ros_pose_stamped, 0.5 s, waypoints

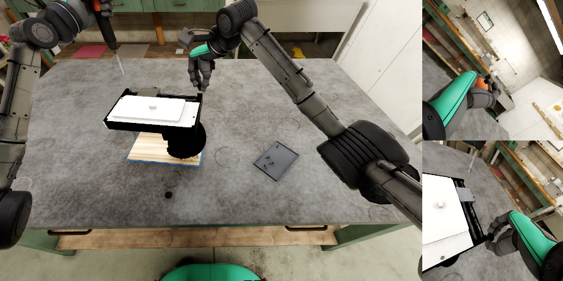R 607 23 230, -1 4 -100, 83 56 2, 17, tips 16 31 124, 24 64 125, 6 64 125, -10 41 63, -22 39 57. L 688 207 440, 50 -86 7, -86 -51 -8, 0, tips 36 -64 103, 20 -36 70, 5 -35 69, -9 -32 64, -22 -32 59. Base. Camera 137 -1 531, 64 -1 -77, -1 -100 0
right_pose: {position: {x: 0.6070, y: 0.0230, z: 0.2305}, orientation: {x: -0.471, y: -0.882, z: -0.017, w: 0.013}}
right_gripper: {position: 0.0175}
right_thumb: {thumb_x: 0.0156, thumb_y: 0.0312, thumb_z: 0.1243}
right_index: {index_x: 0.0236, index_y: 0.0635, index_z: 0.1252}
right_middle: {middle_x: 0.0059, middle_y: 0.0638, middle_z: 0.1254}
right_ring: {ring_x: -0.0101, ring_y: 0.0409, ring_z: 0.0633}
right_little: {little_x: -0.0216, little_y: 0.0390, little_z: 0.0575}
left_pose: {position: {x: 0.6879, y: 0.2068, z: 0.4396}, orientation: {x: 0.576, y: -0.362, z: 0.648, w: 0.341}}
left_gripper: {position: 0.0000}
left_thumb: {thumb_x: 0.0356, thumb_y: -0.0636, thumb_z: 0.1027}
left_index: {index_x: 0.0198, index_y: -0.0362, index_z: 0.0700}
left_middle: {middle_x: 0.0052, middle_y: -0.0351, middle_z: 0.0695}
left_ring: {ring_x: -0.0092, ring_y: -0.0317, ring_z: 0.0637}
left_little: {little_x: -0.0221, little_y: -0.0318, little_z: 0.0594}
base: {forward: 0.0000, left: 0.0000, turn_left: 0.000}

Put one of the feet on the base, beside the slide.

right_pose: {position: {x: 0.6074, y: 0.0222, z: 0.2254}, orientation: {x: -0.476, y: -0.879, z: -0.018, w: 0.009}}
right_gripper: {position: 0.0140}
right_thumb: {thumb_x: 0.0151, thumb_y: 0.0336, thumb_z: 0.1237}
right_index: {index_x: 0.0234, index_y: 0.0625, index_z: 0.1245}
right_middle: {middle_x: 0.0059, middle_y: 0.0621, middle_z: 0.1245}
right_ring: {ring_x: -0.0101, ring_y: 0.0411, ring_z: 0.0632}
right_little: {little_x: -0.0214, little_y: 0.0390, little_z: 0.0574}
left_pose: {position: {x: 0.6873, y: 0.2067, z: 0.4405}, orientation: {x: 0.578, y: -0.363, z: 0.647, w: 0.340}}
left_thumb: {thumb_x: 0.0343, thumb_y: -0.0650, thumb_z: 0.1022}
left_index: {index_x: 0.0208, index_y: -0.0462, index_z: 0.0560}
left_middle: {middle_x: 0.0049, middle_y: -0.0431, middle_z: 0.0574}
left_ring: {ring_x: -0.0092, ring_y: -0.0446, ring_z: 0.0544}
left_little: {little_x: -0.0217, little_y: -0.0400, little_z: 0.0496}
base: {forward: -0.0001, left: -0.0001, turn_left: 0.000}
